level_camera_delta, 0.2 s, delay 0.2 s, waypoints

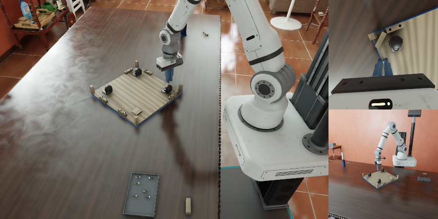R 24 730 995, 0 100 0, -84 0 -54, 6. Base. Camera 776, 0 68 73, 100 0 0

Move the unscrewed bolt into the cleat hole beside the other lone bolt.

R467477529500516500499 B500500501
